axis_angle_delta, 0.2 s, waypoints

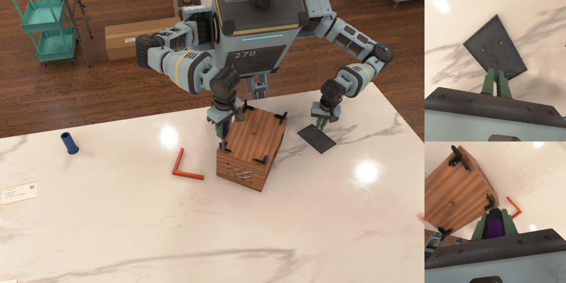R 550 -252 279, 1 0 -100, 56 -83 1, 29. L 419 219 56, 0 0 -100, -43 -90 -1, 8. Base. Camera 1256 -431 1082, -63 13 -76, 20 98 -1

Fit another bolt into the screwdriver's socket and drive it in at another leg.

right position: -0.1 0.0 -0.5; rotation: 0.40 0.91 -0.08 0.8; gripper: 0.0
left position: 0.1 0.0 -0.7; gripper: 0.9
base: 0.0 0.0 0.0
